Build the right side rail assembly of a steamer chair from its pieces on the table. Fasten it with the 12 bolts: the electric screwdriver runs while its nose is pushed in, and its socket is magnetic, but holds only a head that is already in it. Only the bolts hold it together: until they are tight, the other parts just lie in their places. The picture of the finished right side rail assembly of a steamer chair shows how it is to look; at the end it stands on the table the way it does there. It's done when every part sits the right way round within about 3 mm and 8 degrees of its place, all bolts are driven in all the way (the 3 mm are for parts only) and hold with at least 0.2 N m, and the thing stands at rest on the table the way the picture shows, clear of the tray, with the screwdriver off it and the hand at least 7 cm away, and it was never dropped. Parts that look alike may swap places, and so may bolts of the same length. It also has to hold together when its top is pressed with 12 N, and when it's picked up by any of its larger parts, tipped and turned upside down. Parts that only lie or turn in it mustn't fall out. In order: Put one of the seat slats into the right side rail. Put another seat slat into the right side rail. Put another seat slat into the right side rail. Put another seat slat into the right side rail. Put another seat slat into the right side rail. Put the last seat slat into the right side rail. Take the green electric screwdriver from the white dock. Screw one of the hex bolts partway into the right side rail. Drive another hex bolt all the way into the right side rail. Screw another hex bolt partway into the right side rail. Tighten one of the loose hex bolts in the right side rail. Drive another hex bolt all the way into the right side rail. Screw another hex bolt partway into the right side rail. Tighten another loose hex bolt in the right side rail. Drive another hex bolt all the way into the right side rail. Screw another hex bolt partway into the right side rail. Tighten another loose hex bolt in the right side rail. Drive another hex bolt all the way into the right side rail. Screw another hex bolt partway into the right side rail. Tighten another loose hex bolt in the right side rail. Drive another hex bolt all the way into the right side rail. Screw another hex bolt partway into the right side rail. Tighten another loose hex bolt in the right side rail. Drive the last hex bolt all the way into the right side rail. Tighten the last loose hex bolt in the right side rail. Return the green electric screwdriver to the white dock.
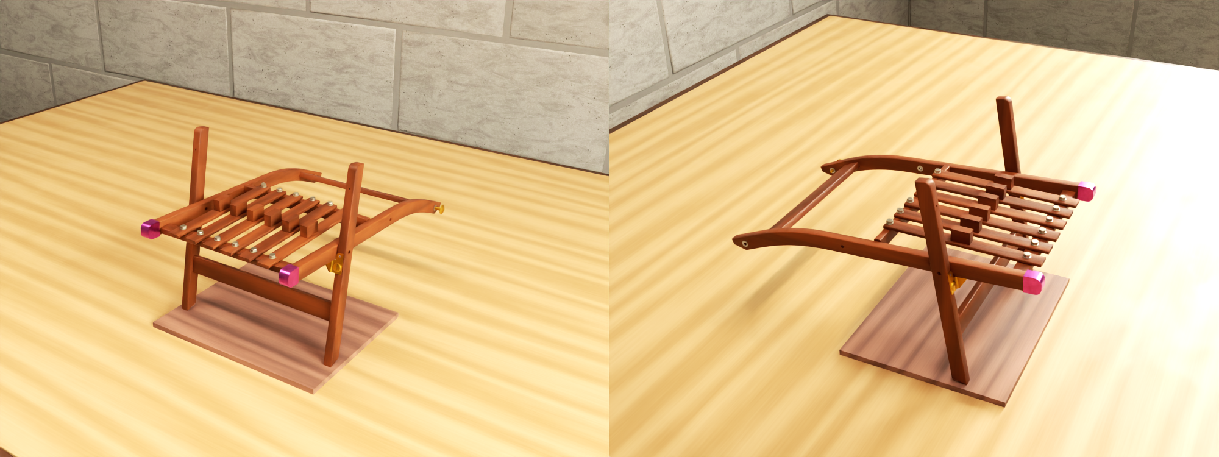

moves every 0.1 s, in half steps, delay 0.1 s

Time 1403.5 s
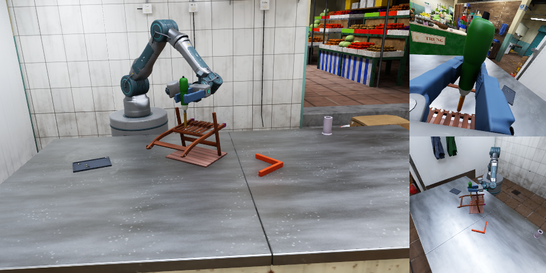C518 R470565567445508417416500555025e449502672

hold
hold
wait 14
R497498503
hold
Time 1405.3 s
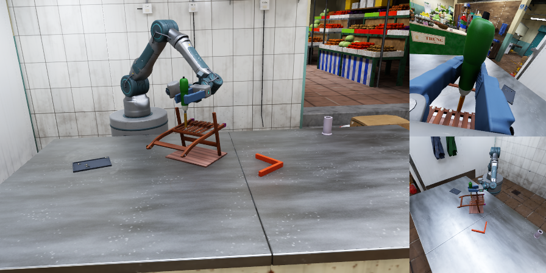C518 R470565567445508417416500555025e449502672

hold
R498496500
hold
hold
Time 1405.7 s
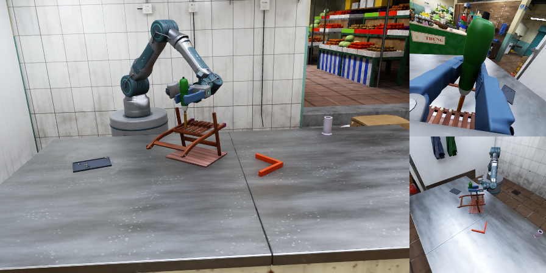C518 R470565567445508417416500555025e449502672

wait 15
R499498502
R499502502
hold
hold
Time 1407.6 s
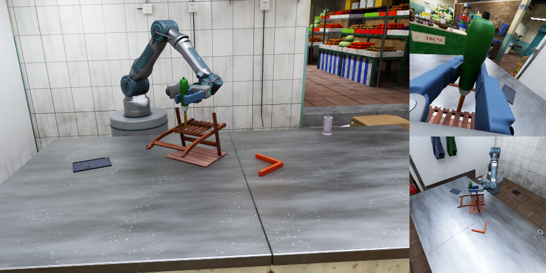C518 R470566567445508417416500555025e450503672

R497496503
hold
R497498503
R499500502
hold
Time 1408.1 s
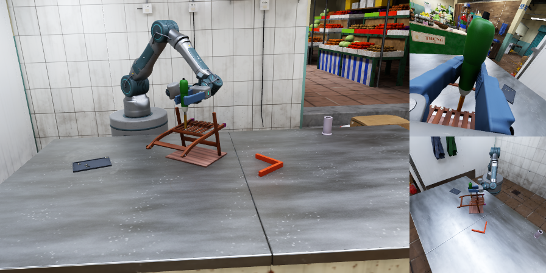C518 R470567567445508417416500555025e450503672

R499500502
R497500503
R497500503
R499496502
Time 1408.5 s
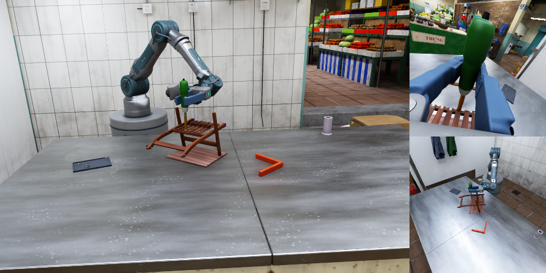C518 R470567567445508417416500555025e450503672

hold
hold
hold
hold
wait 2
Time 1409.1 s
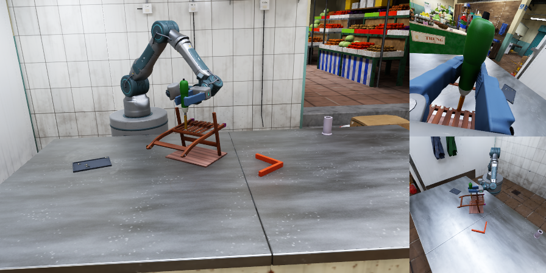C518 R470567567445508417416500555025e450503672

hold
hold
hold
hold
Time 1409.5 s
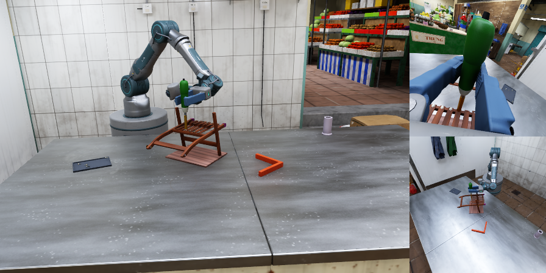C518 R470567567445508417416500555025e450503672

hold
hold
hold
hold
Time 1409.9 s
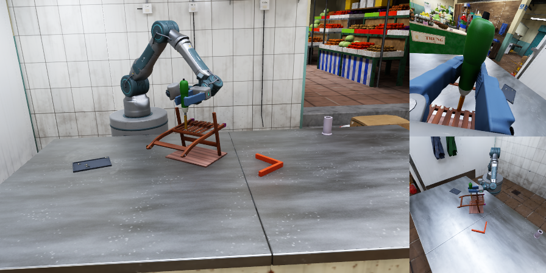C518 R470567567445508417416500555025e450503672

hold
hold
hold
hold
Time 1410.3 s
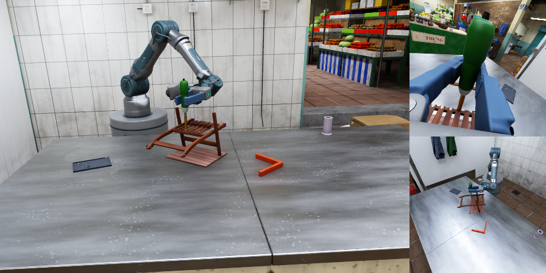C518 R470567567445508417416500555025e450503672

hold
hold
hold
hold
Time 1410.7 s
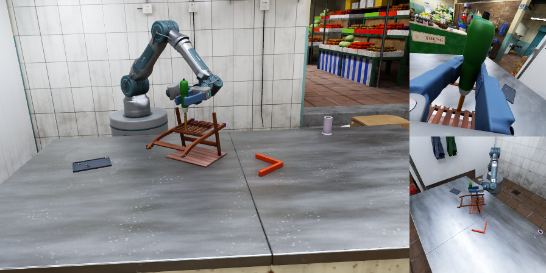C518 R470567567445508417416500555025e450503672

R496496501
R494496501
hold
R495496503
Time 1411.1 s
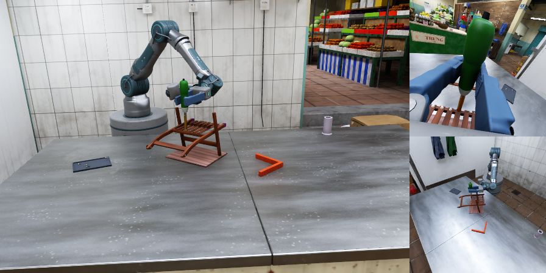C518 R470567567445508417416500555025e450503672

hold
hold
hold
R500496502
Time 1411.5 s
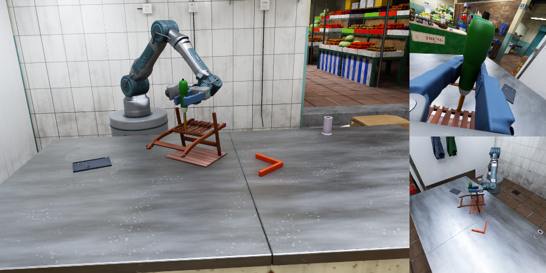C518 R469567567445508417416500555025e450503672

hold
R500496500
hold
R499496502
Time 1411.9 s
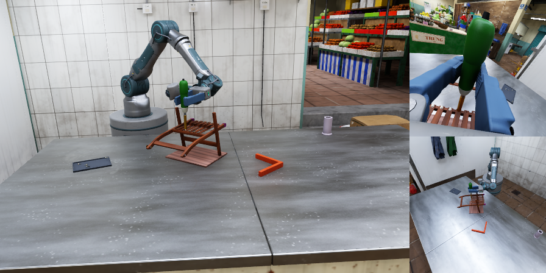C518 R470567567445508417416500555025e450503672

hold
R497496505
hold
R497496503
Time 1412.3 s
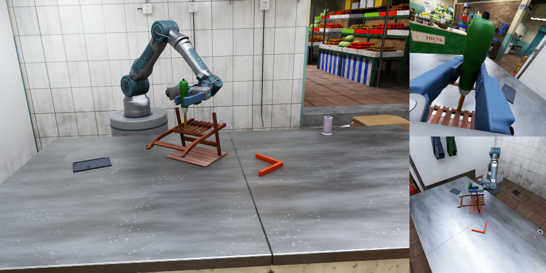C518 R470567567445508417416500555025e450503672

hold
hold
hold
hold
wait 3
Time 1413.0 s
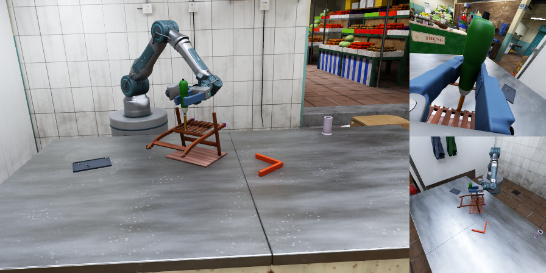C518 R469567567445508417416500555025e450503672

hold
hold
hold
hold
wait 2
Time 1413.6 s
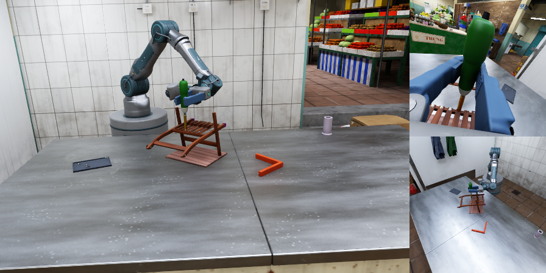C518 R469567567445508417416500555025e450503672

hold
hold
hold
hold
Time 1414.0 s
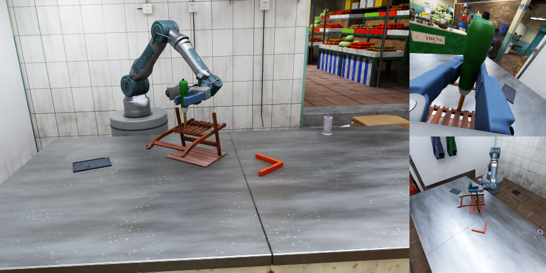C518 R470567567445508417416500555025e450503672

hold
R498496500
hold
R500496500
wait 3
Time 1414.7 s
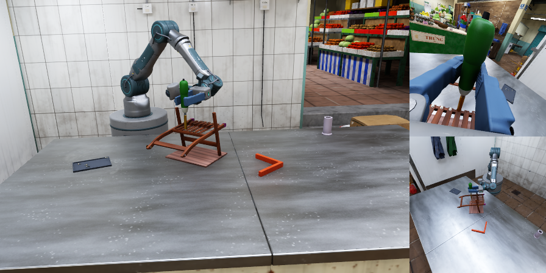C518 R470567567445508417416499555025e450503672

hold
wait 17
R499500502
hold
R499502502
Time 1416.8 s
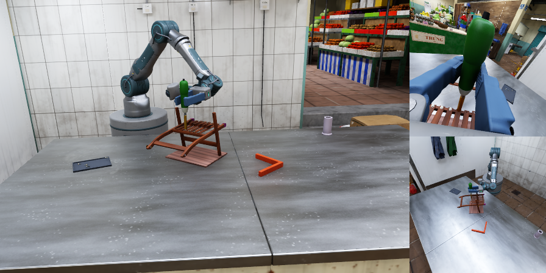C518 R470567567445508417416499555025e450503672

R498504500
R498506500
hold
hold
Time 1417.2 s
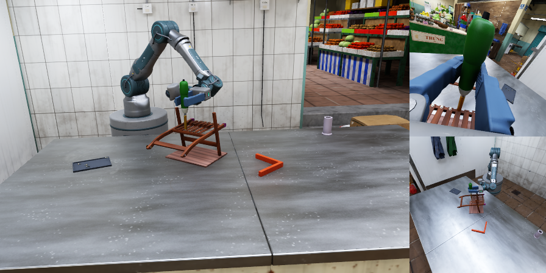C518 R470568567445508417416499555025e450504671

R499504502
hold
hold
hold
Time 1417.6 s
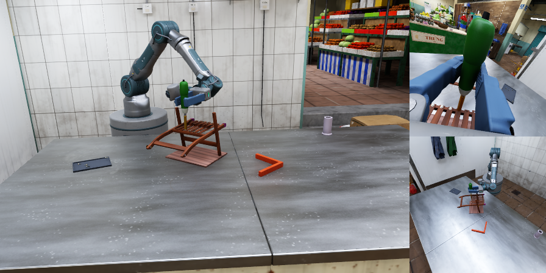C518 R470568567445508417416500555025e450504671

R498504500
hold
hold
R499504502
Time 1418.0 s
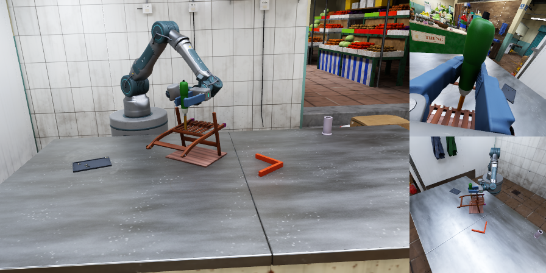C518 R470568567445508417416499555025e450504671

hold
hold
hold
hold
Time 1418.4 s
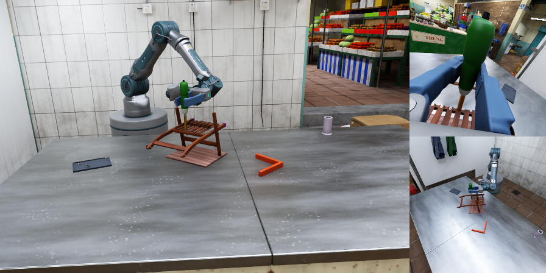C518 R470568567445508417416500555025e450504671

R498504500
hold
hold
R499504502
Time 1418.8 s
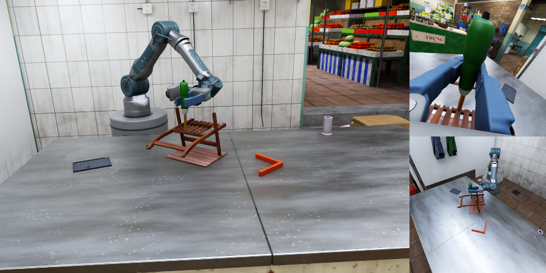C518 R470569567445508417416499555025e450504671

hold
hold
hold
hold
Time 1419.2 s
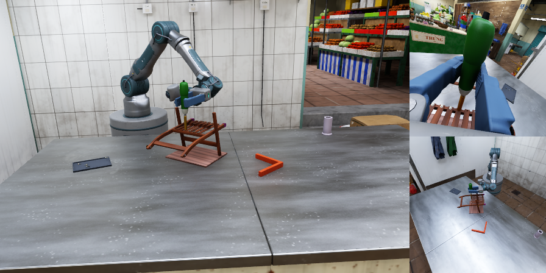C518 R470569567445508417416500555025e451504671

R499504502
hold
hold
R498504500
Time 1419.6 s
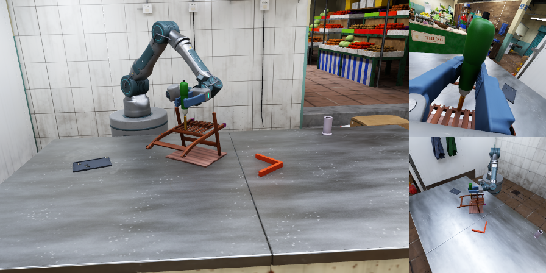C518 R470569567445508417416500555025e451504671

hold
R499504502
R499504502
hold
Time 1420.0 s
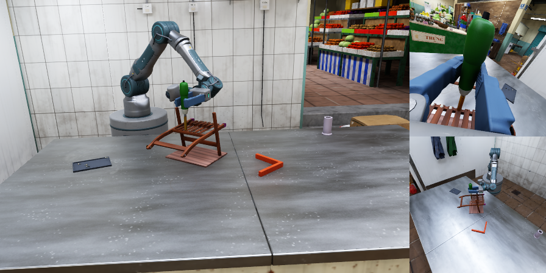C518 R470569567445508417416500555025e451504671

hold
hold
hold
R499504502
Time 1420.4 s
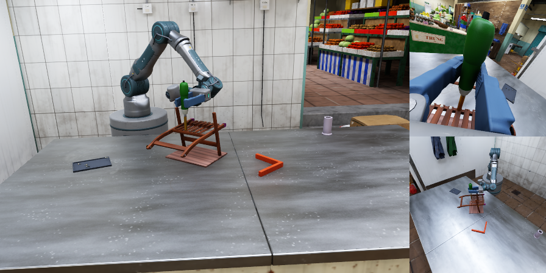C518 R470569567446508416416500554025e450504671

hold
hold
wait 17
R499500502
R499498502
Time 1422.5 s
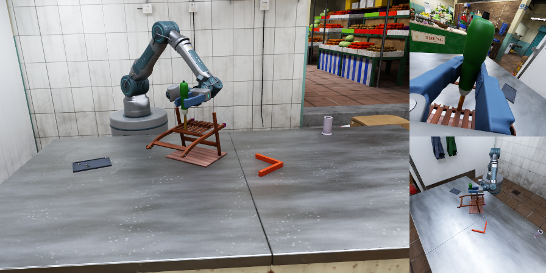C518 R470569567445508417416500555025e451504671

R499496502
R495496497503500497500
R492500492509500494500
R488504484516500488500
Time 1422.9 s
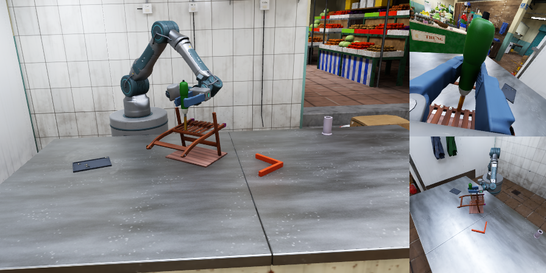C518 R469569567445510417416499555025e450504671

R485506479519500485500
R482508477523500482500
R480510476525500482500
R480512476525500482500
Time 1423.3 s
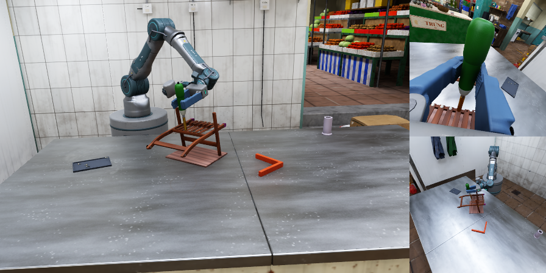C518 R467570562447528420416499555025e446501671

R480514476525500482500
R482514477523500482500
R485512481519500485500
R489508486514500489500
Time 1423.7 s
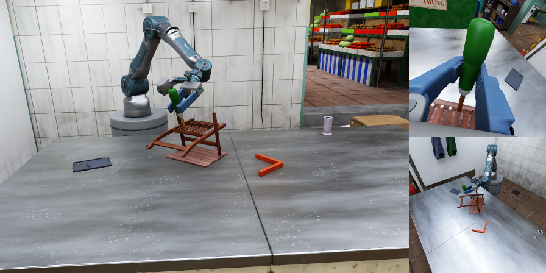C518 R463574557453551428416500555025e439498669

hold
R496496499501500498500
R498492500
R496486499
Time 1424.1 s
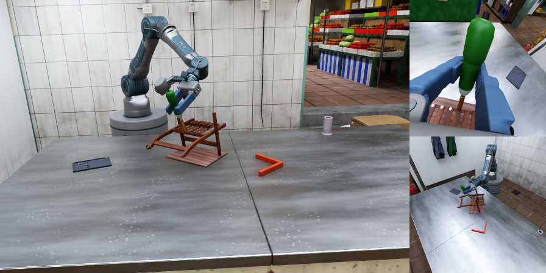C518 R462575556454554429416500554025e438498668

R493480496
R490476494
R489478490
R492482492
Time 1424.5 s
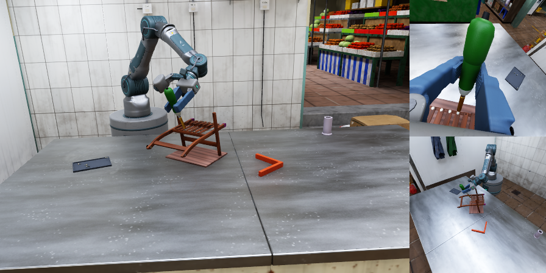C518 R461571554454554429416500555025e437497668

hold
hold
hold
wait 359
R499486502
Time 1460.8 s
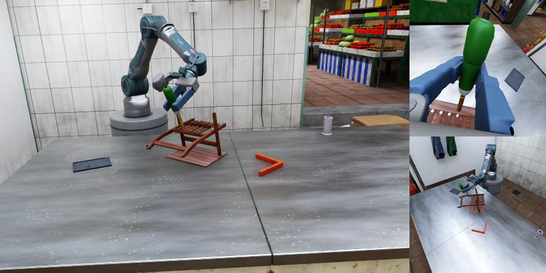C518 R461571553454554429416500555025e437497668

R497468503
R484452500501502498500
R454446496503506497500
R422460494507514496500
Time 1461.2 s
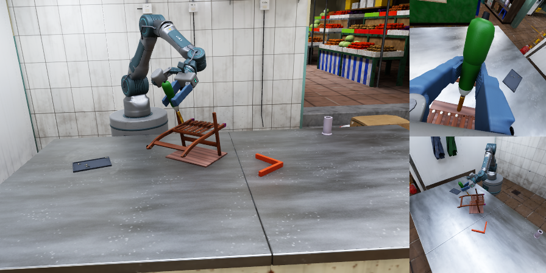C518 R459565553454555430417500555025e436496669

R398486493513520493500
R389506493516524490500
R388518494514524491500
R390522495514522491500
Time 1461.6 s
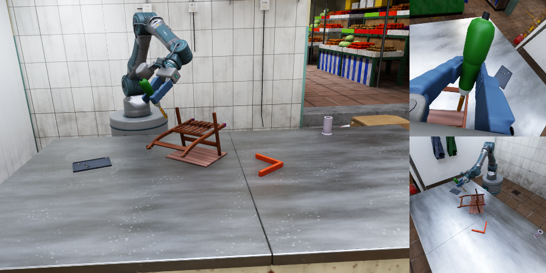C518 R436564551447564444426498568025e426494667

R390524497512522489500
R390524497512522489500
R391528499510520489500
R391530499510520489500
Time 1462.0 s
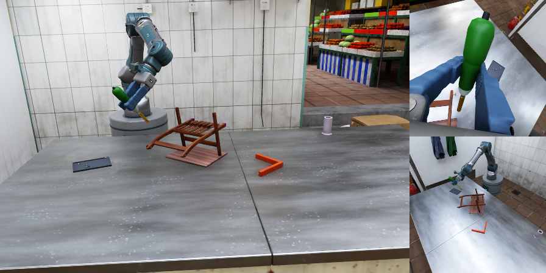C518 R414570550445572458437497577025e418494662

R389530501509520488500
R389530501507518488500
R389530501507518488500
R392530503507518488500
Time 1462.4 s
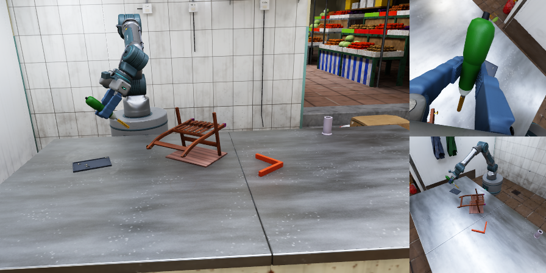C518 R392577549447579470447497585025e409496658

R396532504506520488500
R397534506503520487500
R397534506503520487500
R395534508505518486500
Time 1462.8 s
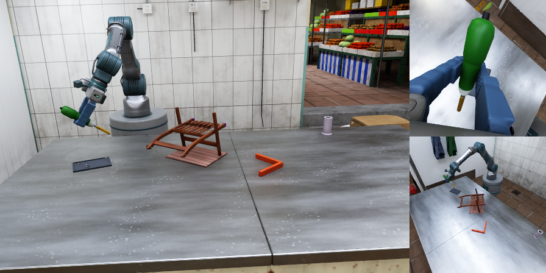C518 R373583550450584479458498591025e402498654

R398536510505518486500
R398538510503520485500
R400542511501522485500
R404544510499520486500
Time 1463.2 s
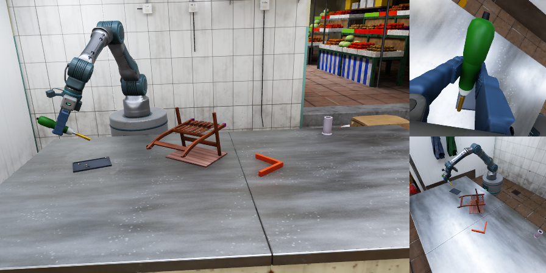C518 R349593552458590489472499596025e388504648

R408550509499520486500
R426558507500516490500
R456568504
R490568502
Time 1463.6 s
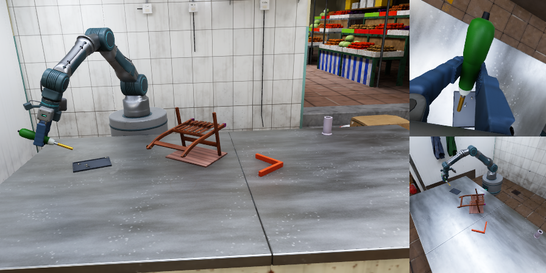C518 R334606553464593493483500599025e378511644

R515560503498500500500
R526546504
R524530507
R518518506
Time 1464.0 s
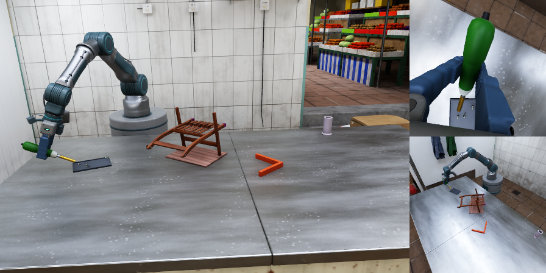C518 R337616553464593493483501599025e379513641

hold
hold
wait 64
R505496503
R512498506
